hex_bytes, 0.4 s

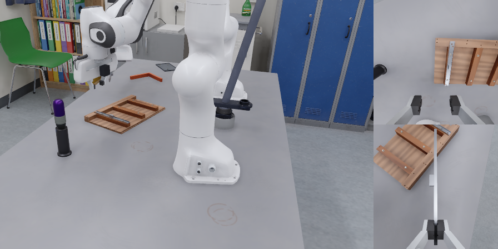R -338 496 1608, 6 86 -50, -99 1 -11, 4. L -320 449 1241, 0 100 3, 47 -2 88, 42. Camera 632, 2 44 90, 100 -5 0

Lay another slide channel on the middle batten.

9E76F37AE63BA54D60FE58E5A9E5CA6F29285E75A2
